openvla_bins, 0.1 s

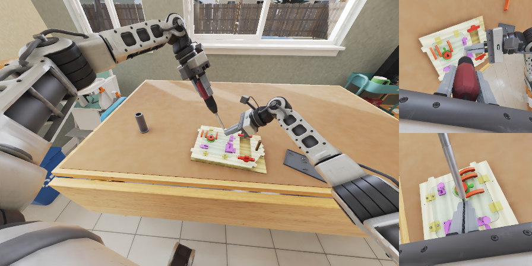R 121 -3 570, -67 37 65, 33 -63 70, 2. L 23 -147 488, 48 75 46, 60 10 -79, 34. Base. Head 20 42. Camera 460, 0 -74 -67

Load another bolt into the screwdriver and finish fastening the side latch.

128 128 128 128 128 128 1 129 129 129 128 128 128 1 128 128 128 128 128
